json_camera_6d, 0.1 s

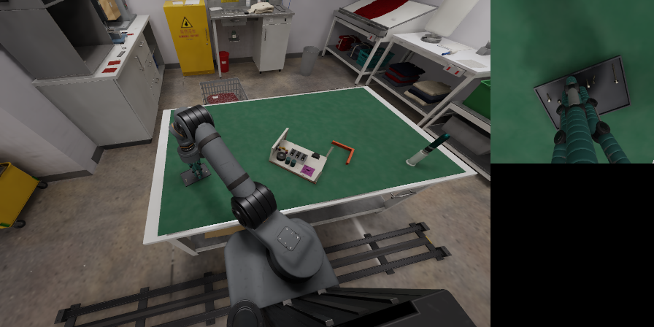R -254 61 896, 5 69 72, -58 61 -54, 14. Base. Camera 772, 0 -60 -80
{"arm": {"position": [-0.254, 0.061, 0.896], "rotation": [0.810, 0.397, -0.433, -0.585, 0.607, -0.538], "gripper": 0.014}, "base": [0.000, 0.000, 0.000]}

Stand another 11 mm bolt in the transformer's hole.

{"arm": {"position": [-0.254, 0.059, 0.893], "rotation": [0.810, 0.397, -0.433, -0.585, 0.607, -0.538], "gripper": 0.014}, "base": [0.000, 0.000, 0.000]}
